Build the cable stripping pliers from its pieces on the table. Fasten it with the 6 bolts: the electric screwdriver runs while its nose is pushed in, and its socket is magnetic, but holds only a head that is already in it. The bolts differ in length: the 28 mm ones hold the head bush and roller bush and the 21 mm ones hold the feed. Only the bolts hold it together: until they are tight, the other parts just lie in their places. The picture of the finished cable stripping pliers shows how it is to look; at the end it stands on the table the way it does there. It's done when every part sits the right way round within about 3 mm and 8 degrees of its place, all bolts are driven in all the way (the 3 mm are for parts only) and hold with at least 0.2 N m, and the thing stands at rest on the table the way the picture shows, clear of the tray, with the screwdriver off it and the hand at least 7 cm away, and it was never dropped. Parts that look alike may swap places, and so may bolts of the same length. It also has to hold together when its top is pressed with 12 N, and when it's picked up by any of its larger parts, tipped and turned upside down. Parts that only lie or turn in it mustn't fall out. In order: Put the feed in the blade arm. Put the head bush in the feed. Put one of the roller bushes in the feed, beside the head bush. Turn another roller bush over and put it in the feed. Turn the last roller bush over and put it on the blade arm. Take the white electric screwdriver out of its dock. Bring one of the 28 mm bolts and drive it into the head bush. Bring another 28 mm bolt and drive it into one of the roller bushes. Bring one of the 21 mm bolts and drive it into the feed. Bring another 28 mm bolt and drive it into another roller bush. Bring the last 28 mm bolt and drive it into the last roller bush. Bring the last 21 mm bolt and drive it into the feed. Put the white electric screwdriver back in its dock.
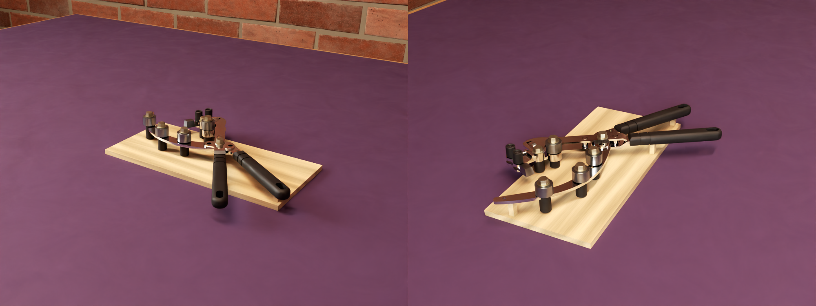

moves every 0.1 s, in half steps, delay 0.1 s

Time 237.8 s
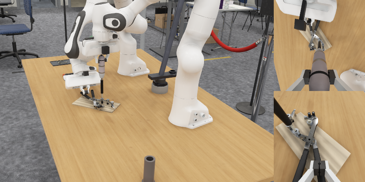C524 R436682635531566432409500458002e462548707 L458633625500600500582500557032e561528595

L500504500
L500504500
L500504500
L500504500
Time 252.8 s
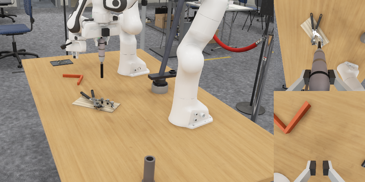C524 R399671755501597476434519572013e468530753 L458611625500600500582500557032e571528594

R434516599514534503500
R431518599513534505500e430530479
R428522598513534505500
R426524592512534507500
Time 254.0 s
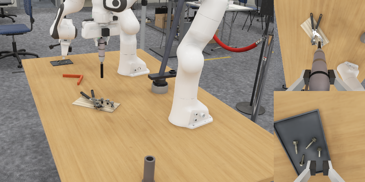C524 R370687796487599497477500597013e432551749 L458611625500600500582500557032e571528594

hold
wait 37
R498502499
R495506497
R492510498
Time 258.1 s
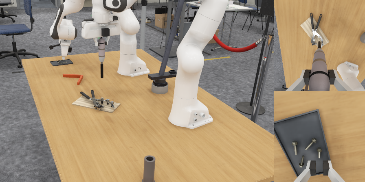C524 R369687796487599497477500597013e432551749 L458611625500600500582500557032e571528594

R492508498
R496506498
R498506499
R500506500
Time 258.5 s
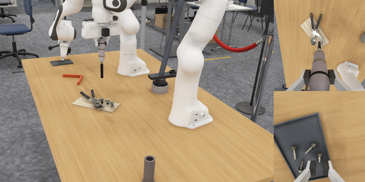C524 R368688796487599497477500597013e430553749 L458611625500600500582500557032e571528594

R500504500
R500504500
R502506501
R500506500
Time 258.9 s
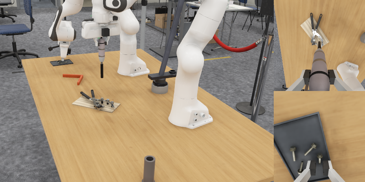C524 R368690796487599497477500597013e429554749 L458611625500600500582500557032e571528594

R500504500
R499502497
R500502496
R501502494
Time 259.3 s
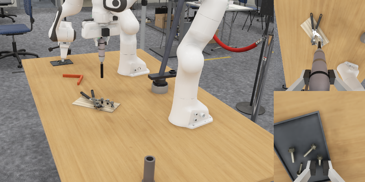C524 R368691796487599497477500597013e429554750 L458611625500600500582500557032e571528594

R503500495
R502500496
hold
R499502502
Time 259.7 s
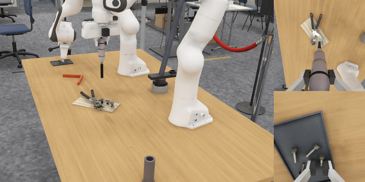C524 R368691795486599497477500597013e429554749 L458611625500600500582500557032e571528594

R499502502
R499504502
R500504500
hold
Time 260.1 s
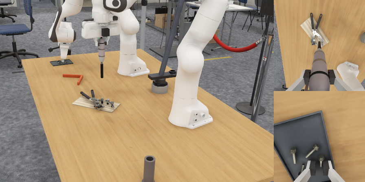C524 R368691795487599497477500597013e429555749 L458611625500600500582500557032e571528594

hold
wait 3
R500502500500500500487
hold
hold
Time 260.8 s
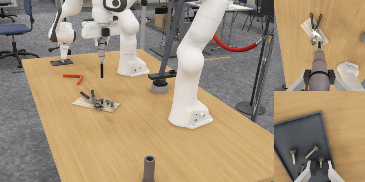C524 R368692795487599497477500597005e429555749 L458611625500600500582500557032e571528594

hold
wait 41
R500496500 L496498500
R500478500 L482498500
R503458495498498499500 L469498499
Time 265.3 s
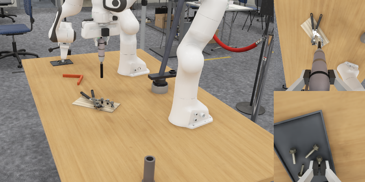C524 R368691795487599497477500597004e429555749 L458610625500600500582500557032e570528594

R509448482496494498500 L460498499
R520456463494488494500 L457500500502500501500
R531470437486480492500 L466500500
R542484416481472490500 L479502500
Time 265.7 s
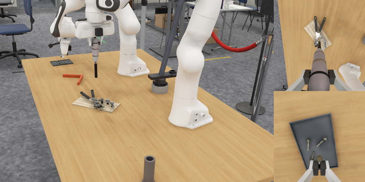C524 R371681789489599493471504596004e436547748 L450611625500600501582499557032e563528595

R550490402478468491500
R552490394476466490500 L499502502
R552490389473466490500
R551488391472466494500
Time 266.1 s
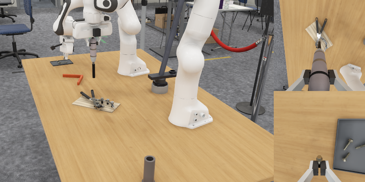C524 R381679769498597476451521585004e445541748 L448611625500600501582499557032e560528595

R553488392471466496500
R555488393470466497500
R555490393470466497500
R555488393467468498500
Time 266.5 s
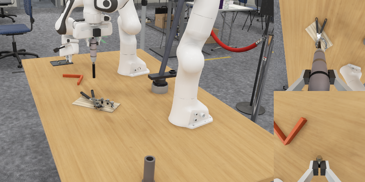C524 R391677746509590457433537564004e452537748 L448611625500600501582499557032e560528595

R555488393466470500500
R555488393467470503500
R553490392466472505500
R551490391463472505500
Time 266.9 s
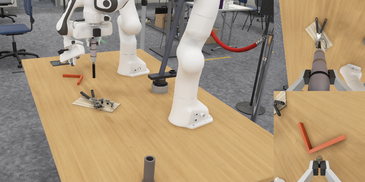C524 R402675724519579441420547538004e456535746 L448611625500600501582499557032e560528595

R554490390463474505500
R554488390462476507500
R553486392461478509500
R552486394461478509500
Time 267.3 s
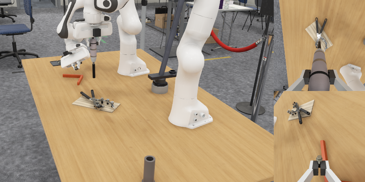C524 R412672701527563427413548510004e456536742 L448611625500600501582499557032e560528595

R553488392462480512500
R553488392460482511500
R552488394459484512500
R554488395459486512500
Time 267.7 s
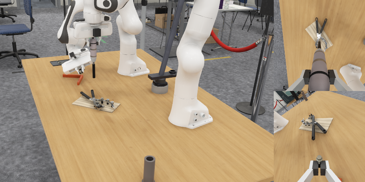C524 R423670679534544417410540484004e453538737 L448611625500600501582499557032e560528595

R554486395458488514500
R554486395458488514500
R555486393458490514500
R555488393458494514500
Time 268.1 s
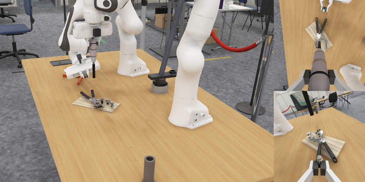C524 R434667657539524411409522466004e449542729 L448611625500600501582499557032e560528595

R553490397461496513500
R547492403467498512500e485536451
R541494413476498507500
R534496427486500504500
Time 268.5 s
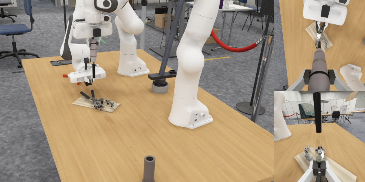C524 R444665635541505409409503459004e445549720 L448611625500600501582499557032e560528595

R522500446495502502500
R515500463
R507502483
R504500493
